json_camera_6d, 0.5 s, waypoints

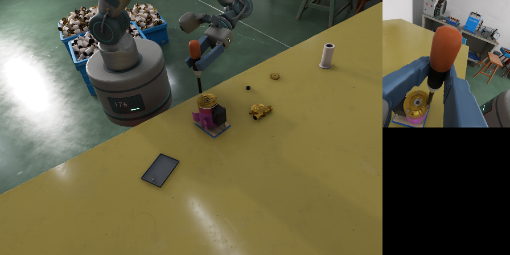R -1 -206 955, -63 76 -17, -69 -45 57, 28. Base. Camera 781, -13 -70 -71
{"arm": {"position": [-0.001, -0.206, 0.955], "rotation": [-0.352, -0.477, -0.805, -0.692, -0.446, 0.567], "gripper": 0.028}, "base": [0.000, 0.000, 0.000]}

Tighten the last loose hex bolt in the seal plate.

{"arm": {"position": [0.000, -0.198, 0.963], "rotation": [-0.354, -0.476, -0.805, -0.692, -0.446, 0.567], "gripper": 0.000}, "base": [0.000, 0.000, 0.000]}
